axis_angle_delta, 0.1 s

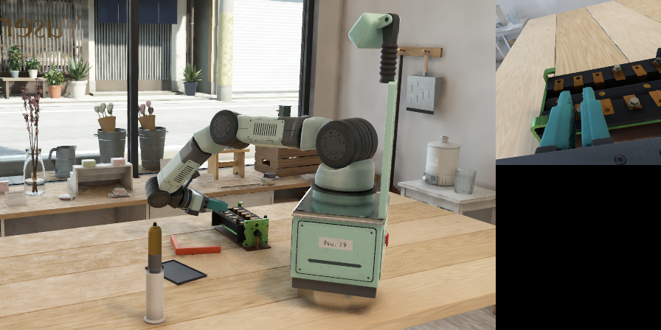R 416 -373 93, -72 -63 -28, -66 75 0, 13. Camera -153 1513 623, 25 -95 -20, -97 -26 3

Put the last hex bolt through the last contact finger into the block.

position: 0.1 0.1 0.4; gripper: 2.4
